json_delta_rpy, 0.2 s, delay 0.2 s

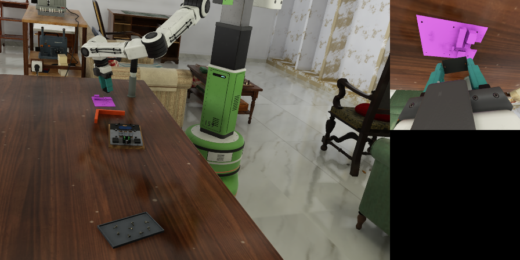R 625 -280 76, -26 6 -96, -25 -97 0, 53. Base. Camera 1956 1091 629, -79 -49 -36, -56 82 13

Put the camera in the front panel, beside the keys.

{"arm": {"position": {"x": 26.1, "y": 38.2, "z": -0.3}, "rotation": {"roll": -1.1, "pitch": -3.4, "yaw": -2.5}, "grip": 0.46}}
